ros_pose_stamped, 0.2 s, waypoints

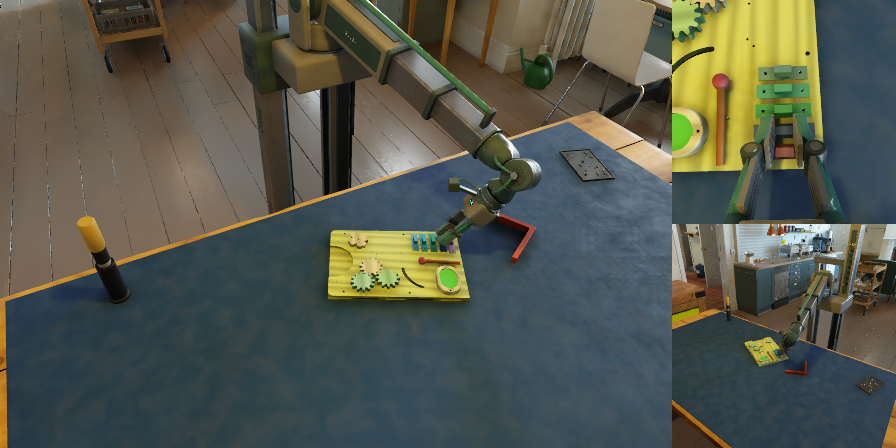R 658 18 43, -29 -53 -80, -88 48 1, 17. Base. Camera 1313 -603 872, -66 33 -67, 45 89 0
pose: {position: {x: 0.6585, y: 0.0182, z: 0.0434}, orientation: {x: 0.486, y: -0.814, z: 0.161, w: 0.275}}
gripper: {position: 0.0171}
base: {forward: 0.0000, left: 0.0000, turn_left: 0.000}

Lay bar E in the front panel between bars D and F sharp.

pose: {position: {x: 0.6585, y: 0.0182, z: 0.0404}, orientation: {x: 0.486, y: -0.814, z: 0.161, w: 0.275}}
gripper: {position: 0.0138}
